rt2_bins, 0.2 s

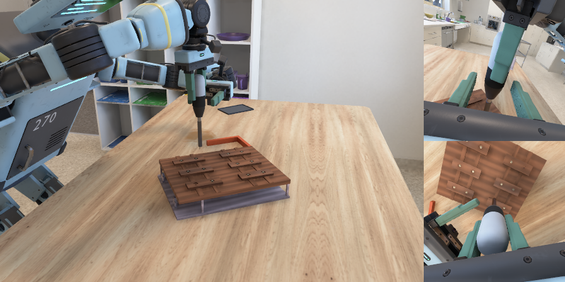R 551 31 1030, 4 0 -100, -34 -94 -1, 36. L 560 50 1007, -8 -99 -8, -100 8 0, 58. Base. Camera 837 -894 1286, -24 90 -38, 97 25 -1

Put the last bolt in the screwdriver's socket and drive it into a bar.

0 128 128 128 128 128 128 255 127 121 128 128 128 128 120 128 128 128
